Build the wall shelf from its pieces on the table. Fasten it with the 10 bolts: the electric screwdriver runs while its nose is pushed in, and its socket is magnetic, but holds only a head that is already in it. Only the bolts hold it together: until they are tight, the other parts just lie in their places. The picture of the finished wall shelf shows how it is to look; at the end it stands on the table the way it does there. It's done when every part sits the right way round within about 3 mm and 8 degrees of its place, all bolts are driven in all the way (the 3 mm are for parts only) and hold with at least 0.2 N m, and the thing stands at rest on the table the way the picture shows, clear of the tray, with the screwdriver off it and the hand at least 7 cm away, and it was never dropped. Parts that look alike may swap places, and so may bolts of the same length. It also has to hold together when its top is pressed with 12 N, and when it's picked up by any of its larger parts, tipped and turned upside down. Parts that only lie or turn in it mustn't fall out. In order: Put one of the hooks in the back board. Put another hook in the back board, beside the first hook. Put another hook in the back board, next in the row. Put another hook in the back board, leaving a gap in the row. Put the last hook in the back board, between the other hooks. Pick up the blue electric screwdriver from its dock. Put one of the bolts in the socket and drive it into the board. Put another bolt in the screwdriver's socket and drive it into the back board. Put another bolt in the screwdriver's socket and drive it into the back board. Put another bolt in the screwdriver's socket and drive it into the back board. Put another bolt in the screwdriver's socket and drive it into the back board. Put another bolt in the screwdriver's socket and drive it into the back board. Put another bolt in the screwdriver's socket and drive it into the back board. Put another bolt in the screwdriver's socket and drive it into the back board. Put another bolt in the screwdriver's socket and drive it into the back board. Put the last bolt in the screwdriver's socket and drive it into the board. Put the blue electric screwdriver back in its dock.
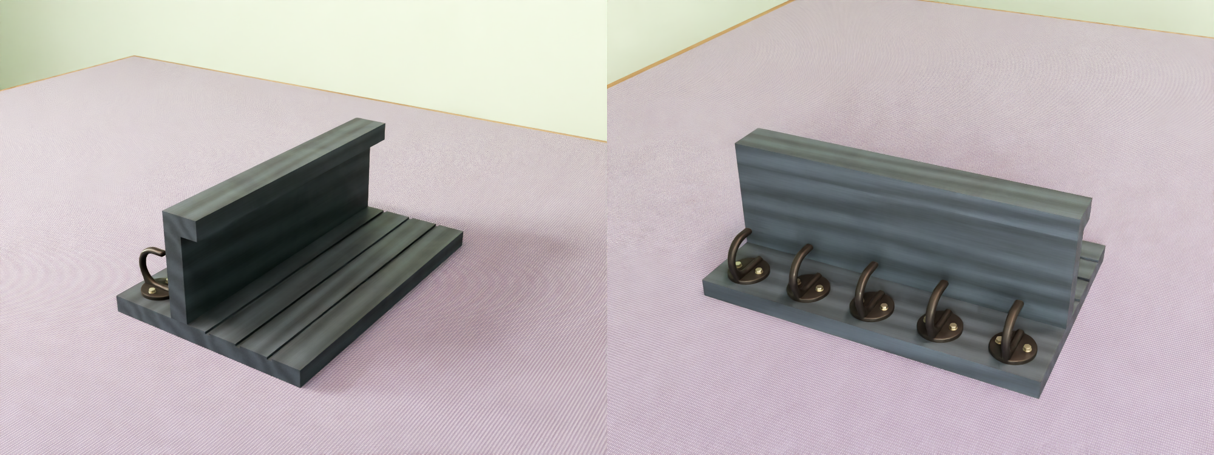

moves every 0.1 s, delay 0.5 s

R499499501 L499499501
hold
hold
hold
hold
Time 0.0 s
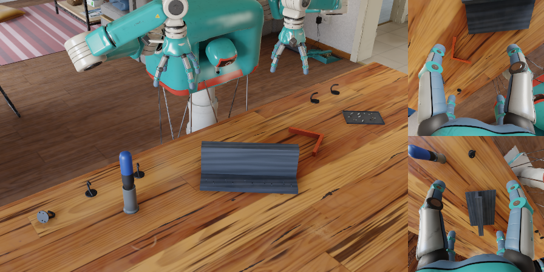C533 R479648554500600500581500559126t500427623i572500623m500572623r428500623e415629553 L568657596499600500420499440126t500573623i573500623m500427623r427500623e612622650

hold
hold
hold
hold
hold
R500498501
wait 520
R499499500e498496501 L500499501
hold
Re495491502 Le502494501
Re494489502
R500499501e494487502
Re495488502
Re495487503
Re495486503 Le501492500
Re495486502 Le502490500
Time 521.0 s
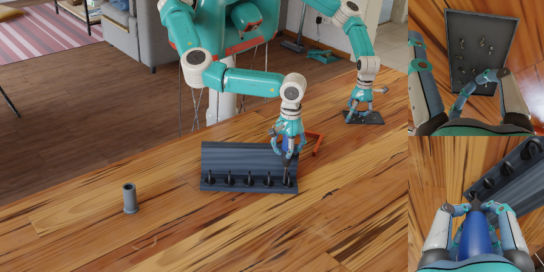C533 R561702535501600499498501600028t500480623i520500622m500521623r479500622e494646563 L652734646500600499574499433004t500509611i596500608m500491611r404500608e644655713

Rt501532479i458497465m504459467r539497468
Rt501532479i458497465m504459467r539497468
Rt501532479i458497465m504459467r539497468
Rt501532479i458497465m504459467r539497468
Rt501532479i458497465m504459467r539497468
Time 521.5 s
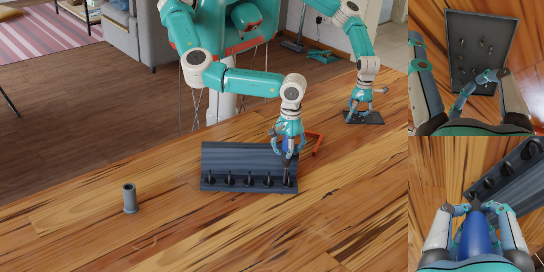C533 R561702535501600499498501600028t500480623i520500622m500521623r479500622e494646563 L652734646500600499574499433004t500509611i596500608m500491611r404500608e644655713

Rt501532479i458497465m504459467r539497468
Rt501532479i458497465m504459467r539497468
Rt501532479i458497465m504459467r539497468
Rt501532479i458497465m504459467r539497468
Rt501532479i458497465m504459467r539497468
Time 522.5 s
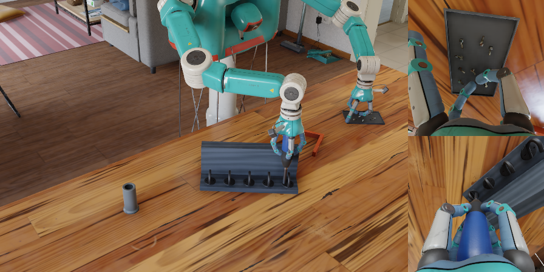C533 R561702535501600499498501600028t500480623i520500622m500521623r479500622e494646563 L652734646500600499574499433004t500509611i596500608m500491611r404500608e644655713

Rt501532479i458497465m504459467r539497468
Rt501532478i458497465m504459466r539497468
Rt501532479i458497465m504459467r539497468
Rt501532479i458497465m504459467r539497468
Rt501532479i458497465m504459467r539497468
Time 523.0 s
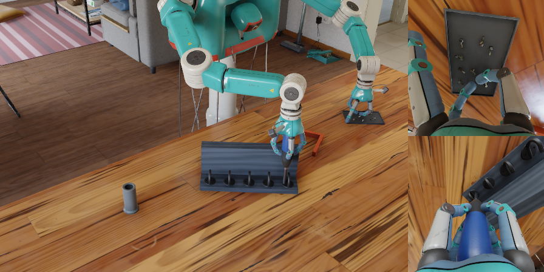C533 R561702535501600499498501600028t500480623i520500622m500521623r479500622e494647563 L652734646500600499574499433004t500509611i596500608m500491611r404500608e644655713

Rt501532479i458497465m504459467r539497468
Rt501532479i458497465m504459467r539497468
Rt501532478i458497465m504459466r539497468
Rt501532478i458497465m504459466r539497468
Rt501532478i458497464m504459466r539497468
Rt501532479i458497465m504459467r539497468
Rt501532478i458497465m504459466r539497468
Rt501532478i458497465m504459466r539497468
Rt501532478i458497464m504459466r539497468
Rt501532478i458497464m504459466r539497468
Rt501532478i458497465m504459466r539497468
Rt501532478i458497465m504459466r539497468
Rt501532478i458497465m504459466r539497468
Rt501532478i458497465m504459466r539497468 L501500501
Rt501532478i458497464m504459466r539497468 L501502501
Rt501532478i458497464m504459466r539497468 L501503502
Rt501532478i458497465m504459466r539497468 L502503502500501500500
Rt501532478i458497465m504459466r539497468 L502503502
Rt501532478i458497465m504459466r539497468 L500503501
Rt501532478i458497465m504459466r539497468 L499503501
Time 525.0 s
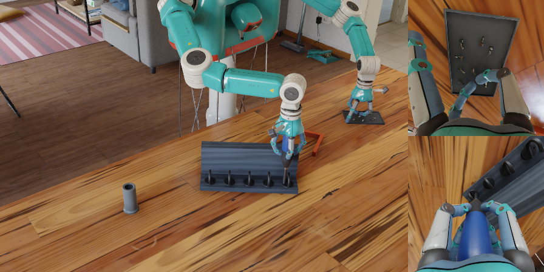C533 R561702535501600499498501600028t500480623i520500622m500521623r479500622e494647563 L653735646500600499574499433004t500509611i596500608m500491611r404500608e644655713

Rt501532478i458498464m504459466r539497468 L499503500
Rt501532478i458498464m504459466r539497468 L500503500
Rt501532478i458498465m504459466r539497468 L500502500
R500498500t501532478i458498465m504459466r539497468 L500498500
Rt501532478i458498464m504459466r539497468
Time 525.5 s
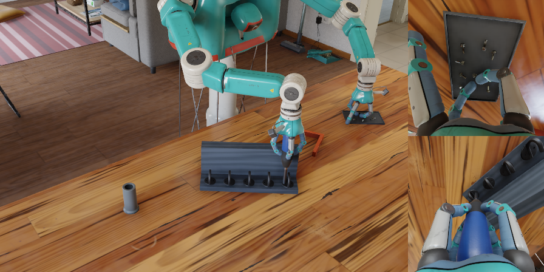C533 R561702535501600499498501600028t500480623i520500622m500521623r479500622e494647563 L653737647500600499573499432004t500509611i596500608m500491611r404500608e644656713

Rt501532478i458498465m504459466r539497468
Rt501532478i458498465m504459466r539497468
Rt501532478i458498464m504459466r539497468
Rt501532478i458498464m504459466r539497468
Rt501532478i458498465m504459466r539497468
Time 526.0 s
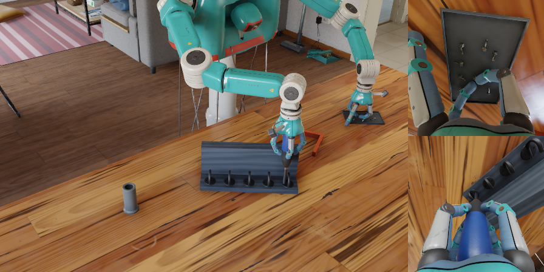C533 R561702535501600499498501600028t500480623i520500622m500521623r479500622e494646563 L653738647500600498573499432004t500509611i596500608m500492611r404500608e643656713

Rt501532478i458498465m504459466r539497468 Lm500499501
Rt501532478i458498465m504459466r539497468
Rt501532478i458498464m504459466r539497468
Rt501532478i458498464m504459466r539497468 L500500501
Rt501532478i458498465m504459466r539497468 Lt500496500m500504500
Rt501532478i458498465m504459466r539497468 Lm500505500
Rt501532478i458498464m504459466r539497468 Lt500495500
Rt501532478i458498464m504459466r539497468 Lt500499500m500501500
Rt501532478i458498465m504459466r539497468 Lt500497498i497500503m500504497r503500502
Rt501532478i458498465m504459466r539497468 Lt500496497i495500504m500506496r505500504
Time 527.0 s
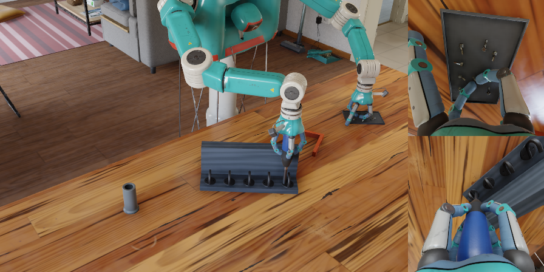C533 R561702535501600500498500600028t500480623i520500622m500521623r479500622e494646563 L653738646500600498573499432004t500509611i596500608m500491611r404500608e643656713

Rt501532478i458498465m504459466r539497468 Li495500504r505500504
Rt501532478i458498464m504459466r539497468 L500497500i495500504r505500504
Rt501532478i458498464m504459466r539497468 L500495500i495500504r505500504
Rt501532478i458498465m504459466r539497468 L500492500i495500504r506500504
Rt501532478i458498465m504459466r539497468 L499490500i494500504r506500504
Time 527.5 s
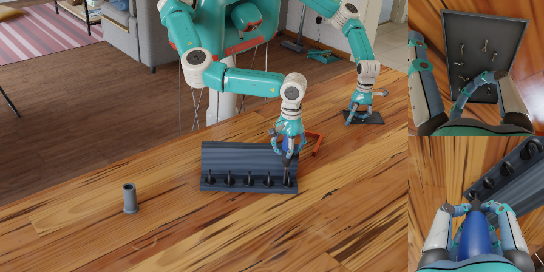C533 R561702535501600500498500600028t500480623i520500622m500521623r479500622e494646563 L653739647500600498574499432000t500504610i595500609m500495610r405500610e643656713

Rt501532478i458498465m504459466r539497468 L499490499i494500504r506500504
Rt501532478i458498464m504459466r539497468 L500490499r506500503
Rt501532478i458498464m504459466r539497468 L500493500i496500502r506500503
Rt501532478i458498465m504459466r539497468 Lr505500503
Rt501532478i458498465m504459466r539497468 Li498500501r503500502
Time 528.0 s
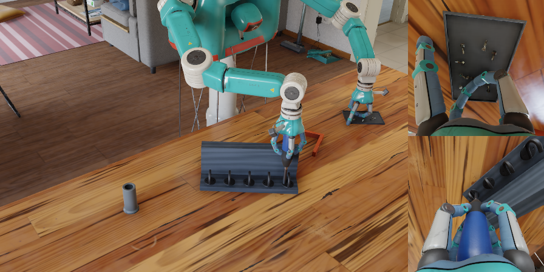C533 R561702535501600500498500600028t500480623i520500622m500521623r479500622e494646563 L654737647500600499574499432000t500504610i588500615m500496610r413500615e644656713

Rt501532478i458498465m504459466r539497469 Li497500502
Rt501532478i458498465m504459466r539498469 Li497500502
Rt501532478i458498465m504459466r539498469 Li498500501
Rt501532478i458498464m504459466r539498468
Rt501532478i458498464m504459466r539498468 Lt500497498
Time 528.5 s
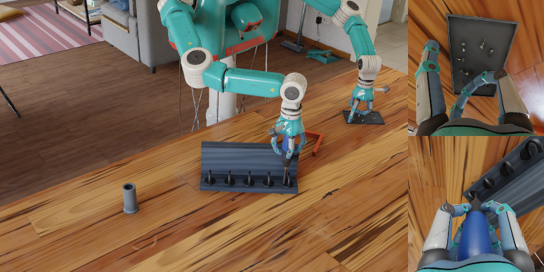C533 R561702535501600500498500600028t500480623i520500622m500521623r479500622e494646563 L653734646500600499574499432000t500504610i581500619m500496610r421500620e645654714

Rt501532478i458498465m504459466r539498469 Lm500504497r499500499
Rt501532478i458498465m504459466r539498468 Lt500498498i501500499r498500499
Rt501532478i458498465m504459466r539498469 Lt500498499i503500498m500504498r497500498
Rt501532478i458498465m504459466r539498469 Li504500498m500503498r496500498
Rt501532478i458498465m505459466r539498469 Li504500498r496500498
Rt501532478i458498465m505459466r539498469 Li503500498r496500498
Rt501532478i458498465m505459466r539498469 Li502500498
Rt501532478i458498465m505459466r539498469 Li502500498r498500499
Rt501532478i458498465m505459466r539498469 Li502500499r498500499
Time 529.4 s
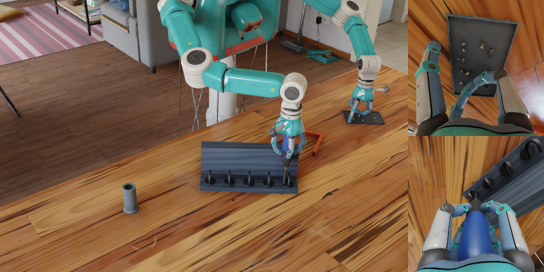C533 R561702535501600500498500600028t500480623i520500622m500521623r479500622e494646563 L653734646500600499574499432000t500505611i580500620m500496611r420500620e645654714

Rt501532478i458498465m505459466r539498469 Li502500499
Rt501532478i458498465m505459466r539498469 Lr499500499
Rt501532478i458498465m505458466r539498469 Li501500500
Rt501532478i458498465m505458466r539498469
Rt501532478i458498465m505458466r539498469
Rt501532478i458498465m505459466r539498469
Rt501532478i458498465m505459466r539498469 Lm500503498
Rt501532478i458498465m505458466r539498469 Li501500499
Rt501532478i458498465m505458466r539498469
Rt501532478i458498465m505458466r539498469
Rt501532478i458498465m505458466r539498469 Lt500499499i502500499m500502499r498500499
Rt501532478i458498465m505458466r539498469 Lt500502500i505500496m500499500r494500496
Rt501532478i458498465m505458466r539498469 Lt500504500i508500494m500496500r491500494
Rt501532478i458498465m505458466r539498469 Li507500494m500496500r492500493
Rt501532478i458498465m505458466r539498469
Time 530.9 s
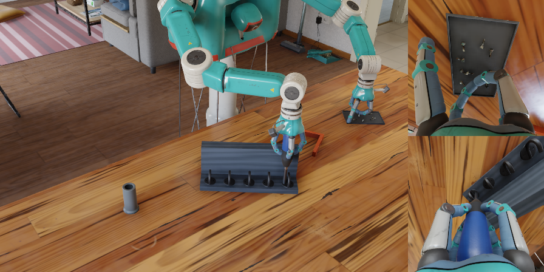C533 R561702535501600500498500600028t500480623i520500622m500521623r479500622e494646563 L653734646500600499574499432000t500505611i587500616m500496611r414500616e645654714

Rt501532478i458498465m505458466r539498469
Rt501532478i458498465m505458466r539498469 Li502500498
Rt501532478i458498465m505458466r539498469 Li502500498r499500500
Rt501532478i458498465m505458466r539498469 Lr500500501
Rt501532478i458498465m505458466r539498469 Li502500498r500500501
Rt501532478i458498465m505458466r539498469 Li502500498
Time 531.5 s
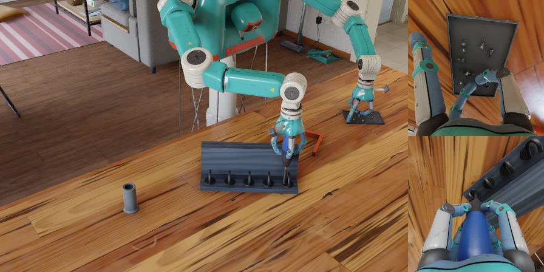C533 R561702535501600500498500600028t500480623i520500622m500521623r479500622e494646563 L653734646500600499574499432003t500508611i594500611m500492611r405500609e645654714

Rt501532478i458498465m505458466r539498469 Li502500498
Rt501532478i458498465m505458466r539498469 Li504500496r499500499
Rt501532478i458498465m505458466r539498469
R499502501t501532478i458498465m505458466r539498469
R499505500500500500500t501532478i458498465m505458466r539498469
R498506500t501532478i458498465m505458466r539498469
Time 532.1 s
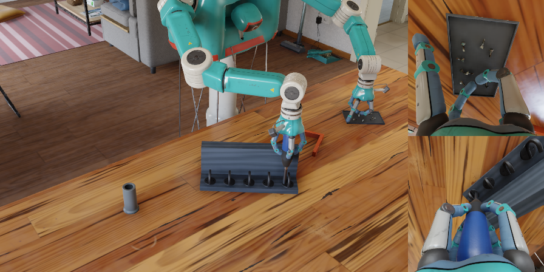C533 R561702535501600500498500600028t500480623i520500622m500521623r479500622e494646563 L653734646500600499574499432004t500509611i592500612m500491611r405500609e645654714

Rt501532478i458498464m505458466r539498469
Rt501532478i458498465m505458466r539498469
Rt501532478i458498465m505458466r539498469
Rt501532478i458498465m505458466r539498469
Rt501532478i458498465m505458466r539498469
Rt501532478i458498465m505458466r539498469
Rt501532478i458498465m505458466r539498469
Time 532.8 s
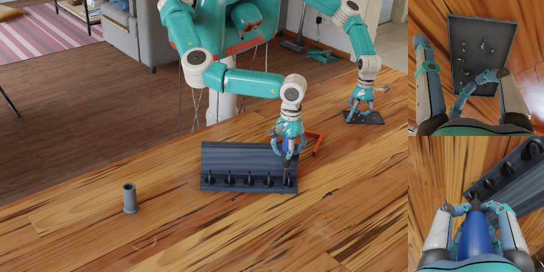C533 R561703535501600500498500600028t500480623i520500622m500521623r479500622e494647563 L653734646500600498574499432004t500509611i592500612m500491611r405500610e645654714

Rt501532478i458498465m505458466r539498469
Rt501532478i458498465m505458466r539498469
Rt501532478i458498465m505458466r539498469
Rt501532478i458498465m505458466r539498469
Rt501532478i458498465m505458466r539498469
Rt501532478i458498465m505458466r539498469
Rt501532478i458498465m505458466r539498469
Rt501532478i458498465m505458466r539498469
Rt501532478i458498465m505458466r539498469
Rt501532478i458498465m505458466r539498469
Rt501532478i458498465m505458466r539498469
Rt501532478i458498465m505458466r539498469
Rt501532478i458498465m505458466r539498469
Rt501532478i458498465m505458466r539498469
Rt501532478i458498465m505458466r539498469
Rt501532478i458498465m505458466r539498469
Rt501532478i458498465m505458466r539498469
Rt501532478i458498465m505458466r539498469
Rt501532478i458498465m505458466r539498469
Rt501532478i458498465m505458466r539498469
Rt501532478i458498465m505458466r539498469
Rt501532478i458498465m505458466r539498469
Rt501532478i458498465m505458466r539498469
Rt501532478i458498465m505458466r539498469
Rt501532478i458498465m505458466r539498469
Rt501532478i458498465m505458466r538498469
Rt501532478i458498465m505458466r538498469
Rt501532478i458498465m505458466r538498469
R499503501t501532478i458498465m505458466r539498470
Rt501532478i458498465m505458466r539498470
Rt501532478i458498465m505458466r539498470
Rt501532478i458498465m505458466r539498469
Rt501532478i458498465m505458466r539498469
Rt501532478i458498465m505458466r538498469
Rt501532478i458498465m505458466r538498470
Rt501532478i458498465m505458466r538498470
Rt501532478i458498465m505458466r538498470
Rt501532478i458498465m505458466r538498470
Rt501532478i458498465m505458466r538498470
Rt501532478i458498465m505458466r538498470
Rt501532478i458498465m505458466r538498470
Rt501532478i458498465m505458466r538498470
Rt501532478i458498465m505458466r538498470
Rt501532478i458498465m505458466r538498470
Rt501532478i458498465m505458466r538498470
Rt501532478i458498465m505458466r538498470
Rt501532478i458498465m505458466r538498470
Rt501532478i458498465m505458466r538498470
Rt501532478i458498465m505458466r538498470
Rt501532478i458498465m505458466r538498470
Rt501532478i458498465m505458466r538498470
Rt501532478i458498465m505458466r538498470
Rt501532478i458498465m505458466r538498470
Rt501532478i458498465m505458466r538498470
Rt501532478i458498465m505458466r538498470
Rt501532478i458498465m505458466r538498470
Rt501532478i458498465m505458466r538498470
Rt501532478i458498465m505458466r538498470
Rt501532478i458498465m505458466r538498470
Rt501532478i458498465m505458466r538498470
Rt501532478i458498465m505458466r538498470
Rt501532478i458498465m505458466r538498470
Rt501532478i458498465m505458466r538498470
Rt501532478i458498465m505458466r538498470
Rt501532478i458498465m505458466r538498470
Rt501532478i458498465m505458466r538498470
Rt501532478i458498465m505458466r538498470
Rt501532478i458498465m505458466r538498470
Rt501532478i458498465m505458466r538498470
Rt501532478i458498465m505458466r538498470
Rt501532478i458498465m505458466r538498470
Rt501532478i458498465m505458466r538498470
Rt501532478i458498465m505458466r538498470
Rt501532478i458498465m505458466r538498470
Rt501532478i458498465m505458466r538498470
Rt501532478i458498465m505458466r538498470
Rt501532478i458498465m505458466r538498470
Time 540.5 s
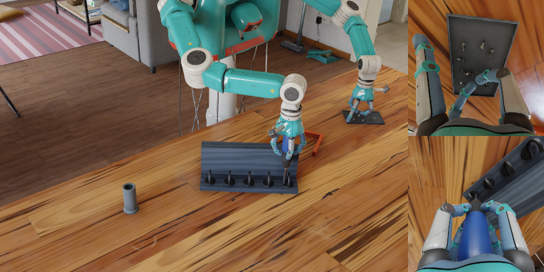C533 R561703535501600500498500600028t500480623i520500622m500521623r479500622e494647563 L653734646500600498574499432004t500509611i592500612m500491611r405500610e645654714

Rt501532478i458498465m505458466r538498470
Rt501532478i458498465m505458466r538498470
Rt501532478i458498465m505458466r538498470
Rt501532478i458498465m505458466r538498470
Rt501532478i458498465m505458466r538498470
Rt501532478i458498465m505458466r538498470
Rt501532478i458498465m505458466r538498470
Rt501532478i458498465m505458466r538498470
Rt501532478i458498465m505458466r538498470
Rt501532478i458498465m505458466r538498470
Rt501532478i458498465m505458466r538498470
Rt501532478i458498465m505458466r538498470
Rt501532478i458498465m505458466r538498470
Rt501532478i458498465m505458466r538498470
Rt501532478i458498465m505458466r538498470
Rt501532478i458498465m505458466r538498470
Rt501532478i458498465m505458465r538498470
Rt501532478i458498465m505458465r538498470
Rt501532478i458498465m505458466r538498470
Rt501532478i458498465m505458466r538498470
Rt501532478i458498465m505458466r538498470
Rt501532478i458498465m505458465r538498470
Rt501532478i458498465m505458465r538498470
Rt501532478i458498465m505458465r538498470
Rt501532478i458498465m505458466r538498470
Rt501532478i458498465m505458466r538498470
Rt501532478i458498465m505458465r538498470
Rt501532478i458498465m505458465r538498470
Rt501532478i458498465m505458465r538498470
Rt501532478i458498465m505458465r538498470
Rt501532478i458498465m505458465r538498470
Rt501532478i458498465m505458465r538498470
Rt501532478i458498465m505458465r538498470
Rt501532478i458498465m505458465r538498470
Rt501532478i458498465m505458465r538498470
Rt501532478i458498465m505458465r538498470
Rt501532478i458498465m505458465r538498470
Rt501532478i458498465m505458465r538498470
Rt501532477i458498465m505458465r538498470
Rt501532477i458498465m505458465r538498470
Rt501532478i458498465m505458465r538498470
Rt501532478i458498465m505458465r538498470
Rt501532478i458498465m505458465r538498470
Rt501532478i458498465m505458465r538498470
Rt501532478i458498465m505458465r538498470
Rt501532478i458498465m505458465r538498470
Rt501532478i458498465m505458465r538498470
Rt501532478i458498465m505458465r538498470
Rt501532478i458498465m505458465r538498470
Rt501532478i458498465m505458465r538498470
Rt501532478i458498465m505458465r538498470
Rt501532478i458498465m505458465r538498470
Rt501532478i458498465m505458465r538498470
Rt501532478i458498465m505458465r538498470
Rt501532478i458498465m505458465r538498470
Rt501532478i458498465m505458465r538498470
Rt501532478i458499465m505458465r538498470
Rt501532478i458499465m505458465r538498470
Rt501532478i458499465m505458465r538498470
Rt501532478i458499465m505458465r538498470
Rt501532478i458499465m505458465r538498470
Rt501532478i458499465m505458465r538498470
Rt501532478i458499465m505458465r538498470
Rt501532478i458499465m505458465r538498470
Rt501532478i458499465m505458465r538498470
Rt501532478i458499465m505458465r538498470
Rt501532478i458499465m505458465r538498470
Rt501532478i458499465m505458465r538498470
Rt501532478i458499465m505458465r538498470
Rt501532478i458499465m505458465r538498470
Rt501532478i458499465m505458465r538498470
Rt501532478i458499465m505458465r538498470
Rt501532478i458499465m505458465r538498470
Rt501532478i458499465m505458465r538498470
Rt501532478i458499465m505458465r538498470
Rt501532478i458499465m505458465r538498470
Rt501532478i458499465m505458465r538498470
Rt501532478i458499465m505458465r538498470
Rt501532478i458499465m505458465r538498470
Rt501532478i458499465m505458465r538498470
Rt501532478i458499465m505458465r538498470
Rt501532478i458499465m505458465r538498470
Rt501532478i458499465m505458465r538498470
Rt501532478i458499465m505458465r538499470
Rt501532478i458499465m505458465r538499470
Rt501532478i458499465m505458465r538499470
Rt501532478i458499465m505458465r538499470
Rt501532478i458499465m505458465r538499470
Rt501532478i458499465m505458465r538499470
Rt501532478i458499465m505458465r538499470
Rt501532478i458499465m505458465r538499470
Rt501532478i458499465m505458465r538499470
Rt501532478i458499465m505458465r538499470
Rt501532478i458499465m505458465r538499470
Rt501532478i458499465m505458465r538499470
Rt501532478i458499465m505458465r538499470
Rt501532478i458499465m505458465r538499470
Rt501532478i458499465m505458465r538499470
Rt501532478i458499465m505458465r538499470
Rt501532478i458499465m505458465r538499470
Rt501532478i458499465m505458465r538499470
Rt501532478i458499465m505458465r538499470
Rt501532478i458499465m505458465r538499471
Rt501532478i458499465m505458465r538499471
Rt501532478i458499465m505458465r538499471
Rt501532478i458499465m505458465r538499471
Rt501532478i458499465m505458465r538499471
Rt501532478i458499465m505458465r538499471
Rt501532478i458499465m505458465r538499471
Rt501532478i458499465m505458465r538499471
Rt501532478i458499465m505458465r538499471
Rt501532478i458499465m505458465r538499471
Rt501532478i458499465m505458465r538499471
Rt501532478i458499465m505458465r538499471
Rt501532478i458499465m505458465r538499471
Rt501532477i458499465m505458464r538499470
Rt501532477i458499465m505458464r538499470
Rt501532477i458499465m505458464r538499470
Rt501532478i458499466m505458465r538499471
Rt501532478i458499466m505458465r538499471
Rt501532478i458499465m505458465r538499471
Rt501532478i458499465m505458465r538499471
Rt501532478i458499465m505458465r538499471
Rt501532477i458499465m505458464r538499470
Rt501532477i458499465m505458464r538499470
Rt501532477i458499465m505458464r538499470
R499501500t501532478i458499466m505458465r538499471 L500496500500497500500
R499496500t501532478i458499466m505458465r538499471 L499491499500489500500
R499488500t501532478i458499465m505458465r538499471 L499485498500480500500
R497480499t501532478i458499464m505458465r538499471 L499479497500472500500
R496467499t501532477i457499462m505458464r538499470 L499482498500471500500
R495458500t501532477i458499464m505458464r538499470 L500496502500479500500
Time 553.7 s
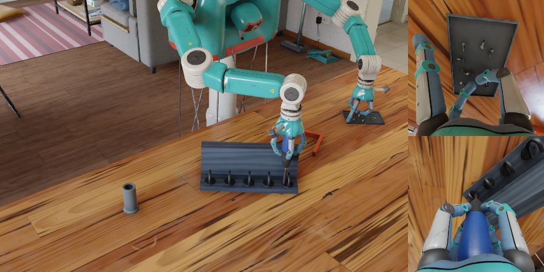C533 R561702535501600500498500600028t500480623i520500622m500521623r479500622e494647563 L653734646500600499574499433004t500509611i592500612m500491611r405500610e645654714

R495453499t501532478i458499465m505458465r538499471 L501510505500489500500
R496450499t501532478i458499465m505458465r538499471 L502517505500496500500
R497453502503500499500t501532478i458499464m505458465r538499471 L501516505
R495463508509500496500t501532477i458499463m505458464r538499470 L500508503
R491476514515501492500t501532477i458499463m505458464r538499470
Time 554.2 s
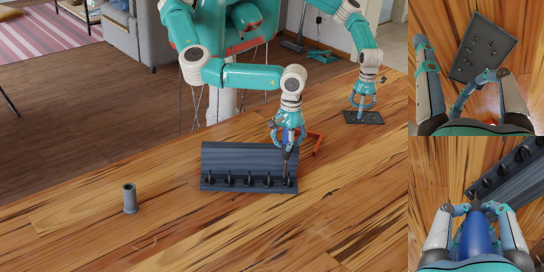C533 R560692534501600500498500600028t500480623i520500623m500521623r478500622e493643562 L653727645501600499595499469004t500509611i592500612m500491611r405500610e646652715

R486489520522502489500t501532477i458499464m505458464r538499470
R483497523527502487500t501532477i458499464m505458464r538499470
R482499524529502487500t501532477i458499464m505458464r538499470
R482498523528502487500t501532478i458499464m505458465r538499470
R483498521526502488500t501532477i458499464m505458464r538499470
